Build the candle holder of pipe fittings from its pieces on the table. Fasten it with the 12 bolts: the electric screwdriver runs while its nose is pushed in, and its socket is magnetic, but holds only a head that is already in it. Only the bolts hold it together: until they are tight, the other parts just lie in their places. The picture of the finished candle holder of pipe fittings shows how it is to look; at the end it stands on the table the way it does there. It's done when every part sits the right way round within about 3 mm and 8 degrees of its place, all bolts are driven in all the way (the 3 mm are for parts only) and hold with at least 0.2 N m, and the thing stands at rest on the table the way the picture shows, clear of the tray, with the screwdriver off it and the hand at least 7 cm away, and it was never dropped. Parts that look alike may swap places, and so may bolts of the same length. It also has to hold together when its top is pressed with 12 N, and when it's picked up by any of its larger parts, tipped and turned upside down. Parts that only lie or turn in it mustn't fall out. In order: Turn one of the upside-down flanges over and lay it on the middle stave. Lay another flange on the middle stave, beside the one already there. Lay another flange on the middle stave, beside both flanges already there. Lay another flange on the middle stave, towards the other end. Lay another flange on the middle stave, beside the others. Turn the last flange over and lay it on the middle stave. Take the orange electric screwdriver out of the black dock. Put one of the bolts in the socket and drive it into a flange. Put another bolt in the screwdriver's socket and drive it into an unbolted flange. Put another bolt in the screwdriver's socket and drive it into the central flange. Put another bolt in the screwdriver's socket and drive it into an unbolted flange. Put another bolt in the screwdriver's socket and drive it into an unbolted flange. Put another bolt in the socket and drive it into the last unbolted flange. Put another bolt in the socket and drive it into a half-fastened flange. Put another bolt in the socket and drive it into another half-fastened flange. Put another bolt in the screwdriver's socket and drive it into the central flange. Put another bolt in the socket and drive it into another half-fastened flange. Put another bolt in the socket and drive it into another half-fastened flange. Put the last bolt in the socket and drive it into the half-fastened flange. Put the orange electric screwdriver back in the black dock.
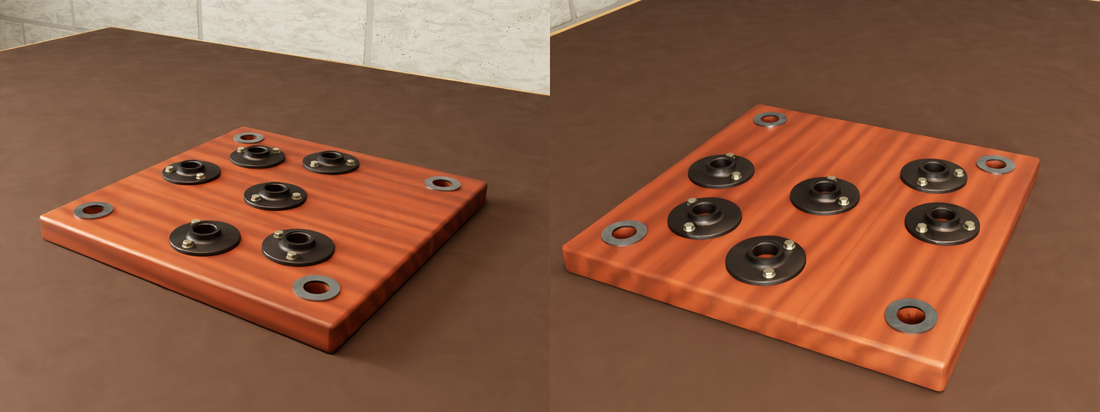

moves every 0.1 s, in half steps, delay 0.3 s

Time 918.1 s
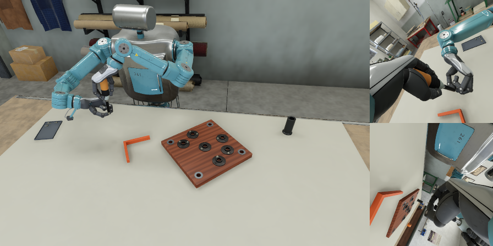C539 R408660459580537453551500586000t518540605i519554607m506545565e335650524 L410632457493600499583506556022t515478624i524439626m506443626e492624485

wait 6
Ri500497499
L499500502
L499502502
L500504500
L500502500500496500500
L499502502500492500500
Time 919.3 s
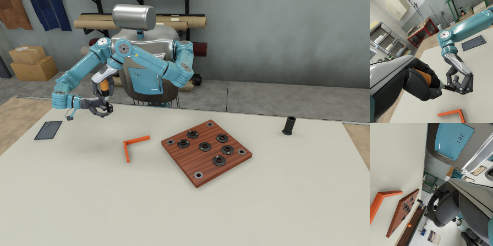C539 R408660459580537453551500586000t518540605i519554607m506545565e335650524 L410632457493600499583506556022t515478624i524439626m506443626e492624485

L499500502500488500500
L500500500503484499500e500490500
R500498500 L501500498503488499500
hold
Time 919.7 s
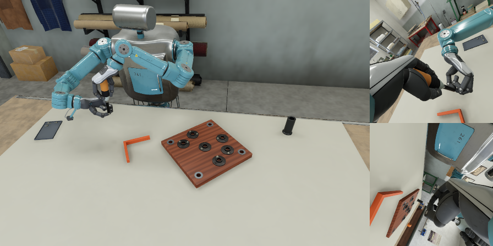C539 R408660459580537453551500586000t518540606i519554607m506545565e335650524 L410633457493600499581506558022t515478624i524439626m506443626e492625485

L502500501500508500500
L501500503497516501500
L499500502497518501500
Rt499502499 L497500501497518501500
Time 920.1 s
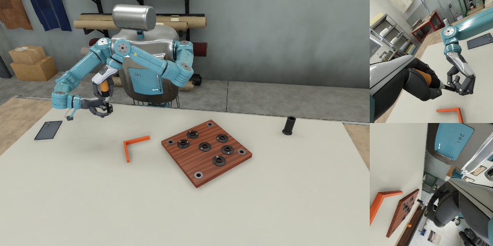C539 R408660459580537453551500586000t518540606i519554608m506545565e335650524 L410633457494600499576505564022t515478624i524439626m506443626e492623485

L497500501497518501500
L497500501497518501500
hold
L500500500
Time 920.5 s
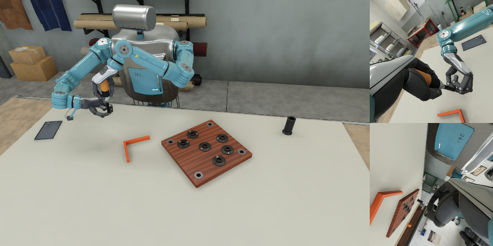C539 R408660459580537453551500586000t518540606i519554608m506545565e335650524 L410633457493600498584507554022t515478624i524439626m506443626e493625485

L500500500502494501500m499503499
L502500501502486501500
L500502500503486499500
L500502500503490499500
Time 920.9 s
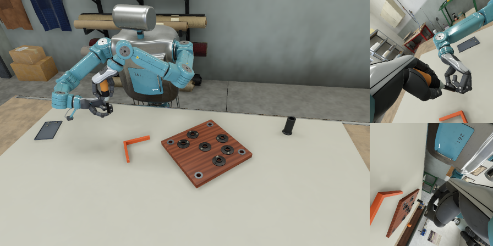C539 R408660459580537453551500586000t518540606i519554608m506545565e335650524 L410633457492600498588508547022t515478624i524439626m506443626e493625485

L500500500500494500500
hold
L502494501
L502486501
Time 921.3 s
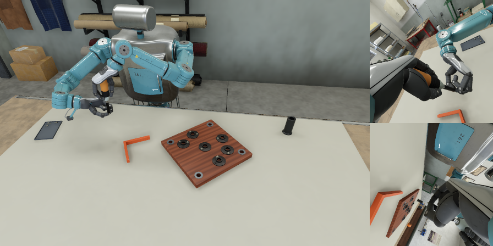C539 R408660459580537453551500586000t518540606i519554608m506545565e335650524 L410633457493600499583507555022t515478624i524439626m506443626e493625485

L507482498
L511480497500500500500
L516484497
L516490497
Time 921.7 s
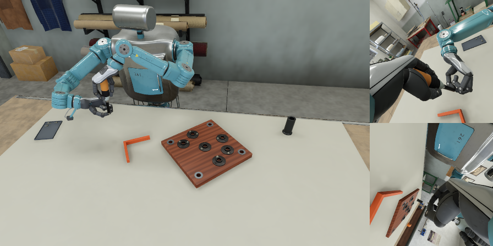C539 R408660459580537453551500586000t518540606i519554608m506545565e335650524 L410632457493600498583507556022t515478624i524439626m506443626e493624485

hold
L504498499
hold
hold
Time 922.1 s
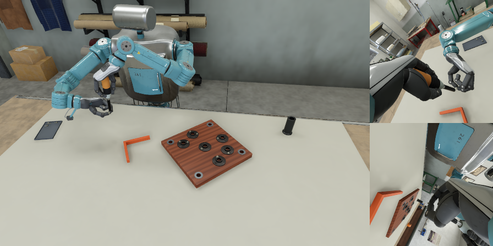C539 R408660459580537453551500586000t517540606i519554608m506545565e335650524 L413629456493600498583507556022t515478624i524439626m506443626e494623485

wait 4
Ri501497498
hold
hold
Li499507498
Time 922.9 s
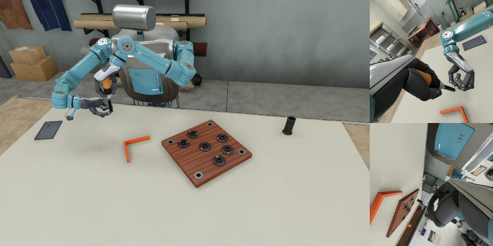C539 R408660459580537453551500586000t517540606i519554608m506545565e335650524 L413629456493600498583507556022t515478624i524439626m506443626e495623485

hold
hold
hold
hold
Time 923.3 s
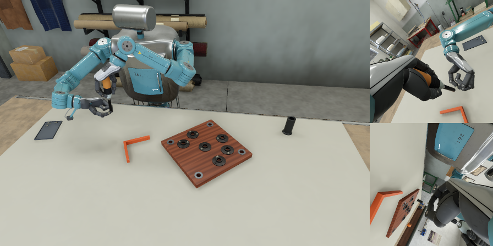C539 R408660459580537453551500586000t517540606i519554608m506545565e335650524 L413629456493600498583507556022t515478624i524439626m506443626e495623485

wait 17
Rt501502500
hold
hold
Rt500502499
Li498507497
hold
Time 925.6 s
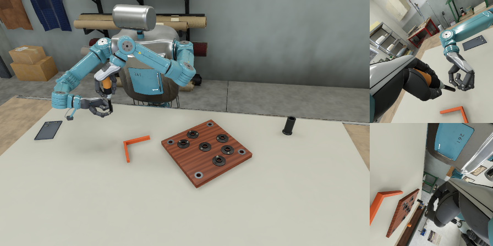C539 R408660459580537453551500586000t518540606i519554608m506545565e335650524 L413629456493600498583507556022t515478624i524439626m506443626e495623485

Lm501503499
hold
hold
L502502501499500502500m500503498
